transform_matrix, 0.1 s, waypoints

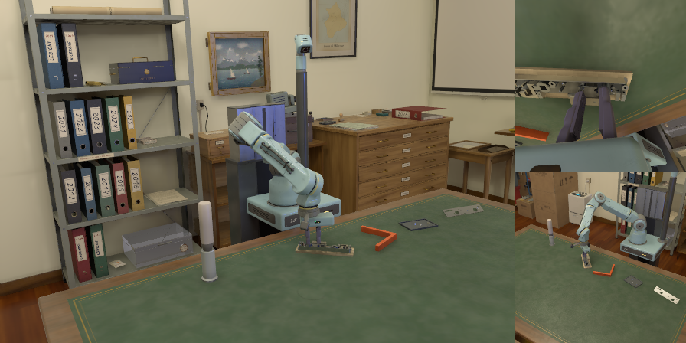R 542 -234 38, 1 3 -100, -53 -85 -3, 22. Base. Camera 1636 -1056 608, -84 49 -24, 51 86 -4
matrix: 0.846 -0.534 0.008 0.542 -0.534 -0.845 0.026 -0.234 -0.007 -0.026 -1.000 0.038; gripper: 0.022
base: 0.000 0.000 0.000

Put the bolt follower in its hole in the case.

matrix: 0.845 -0.535 0.004 0.540 -0.535 -0.845 0.028 -0.235 -0.012 -0.026 -1.000 0.036
base: 0.000 0.001 0.000
